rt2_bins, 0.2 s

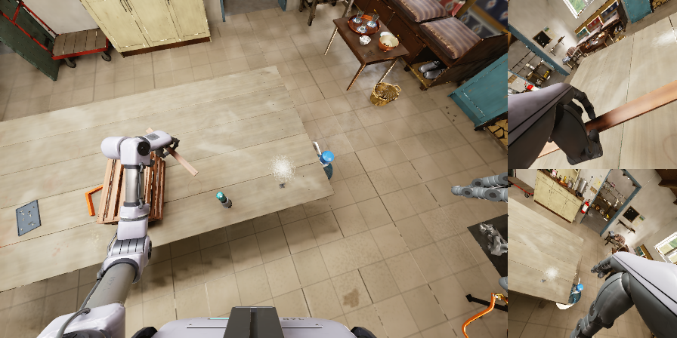R 217 -312 629, 0 0 -100, 100 0 0, 96, tips 15 -12 123, 26 105 124, 5 106 125, -16 106 122, -40 102 103. L 561 365 204, 5 5 -100, -85 52 -2, 10, tips 15 -28 109, 22 -60 110, 5 -45 63, -12 -43 56, -28 -40 51. Base. Head 0 69. Camera 216 1 869, 36 0 -93, 0 -100 0

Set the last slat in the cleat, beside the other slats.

0 128 128 128 128 128 128 0 128 128 128 128 128 128 128 128 128 128 128 128 128 128 128 128 128 128 128 128 128 255 128 128 128 128 128 128 128 128 128 128 128 128 128 128 128 128 133 132 128 128
